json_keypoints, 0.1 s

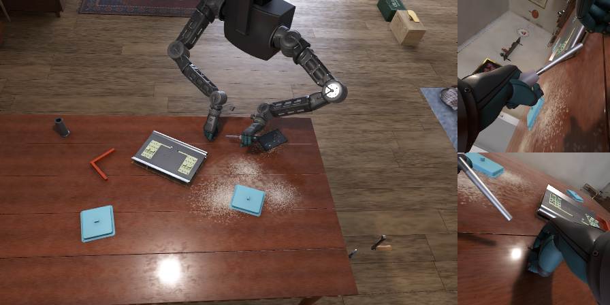R 461 143 -4, -2 13 -99, 98 21 0, 6, tips 17 32 106, 18 61 108, 7 44 73, -10 40 65. L 453 351 74, 55 39 -73, -83 23 -51, 0, tips 36 -63 103, 20 -35 72, 5 -34 71, -9 -31 65. Base. Camera 1365 851 1419, -50 -33 -80, -64 77 8
{"right": {"points": [464.1, 127.8, 114.7, 448.7, 140.3, -4.3, 473.7, 145.7, -4.2], "thumb": [17.3, 31.5, 105.9], "index": [18.2, 60.6, 107.8], "middle": [6.7, 43.6, 72.9], "ring": [-9.8, 40.1, 64.8]}, "left": {"points": [386.7, 303.5, 162.5, 444.8, 353.1, 69.4, 461.4, 348.6, 79.5], "thumb": [36.1, -62.7, 103.1], "index": [19.6, -34.6, 71.9], "middle": [5.4, -33.6, 71.0], "ring": [-8.9, -30.6, 65.3]}, "base": [0.0, 0.0, 0.000]}

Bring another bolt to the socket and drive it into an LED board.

{"right": {"points": [461.7, 133.7, 115.4, 450.3, 133.3, -4.5, 472.3, 138.1, -4.5], "thumb": [17.3, 34.7, 105.9], "index": [18.0, 58.0, 107.7], "middle": [6.7, 43.7, 73.2], "ring": [-9.8, 40.2, 64.9]}, "left": {"points": [392.1, 285.5, 136.5, 450.1, 335.0, 43.3, 466.7, 330.5, 53.4], "thumb": [34.8, -64.3, 101.9], "index": [20.9, -44.6, 57.2], "middle": [5.8, -45.6, 58.0], "ring": [-10.2, -42.6, 51.4]}}
